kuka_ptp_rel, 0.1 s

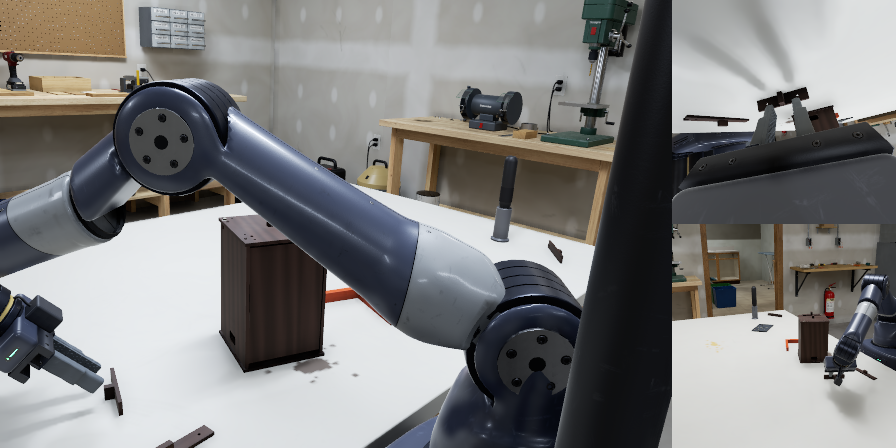R joints -37 68 46 -24 104 -31, 504 229 38, -23 -67 -71, 95 -33 0, 26. Torso joints 405. Base. Camera -124 472 436, 65 -71 -29, -72 -69 6

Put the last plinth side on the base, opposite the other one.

PTP_REL {A1 -0.06, A2 0.03, A3 0.83, A4 -0.05, A5 -0.82, A6 0.17}
